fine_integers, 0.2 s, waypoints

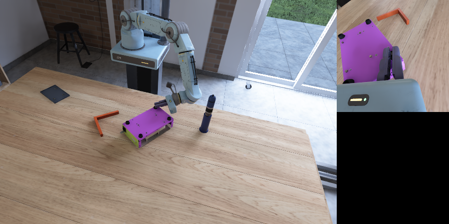R 524 319 88, 48 -85 -22, -87 -49 0, 5. Base. Camera 1326 542 825, -71 -14 -69, -26 96 7
52429,31946,8798,17800,-10372,14155,494,0,0,0

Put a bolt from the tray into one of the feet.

52505,31888,8704,17895,-10395,14232,1994,0,8,0
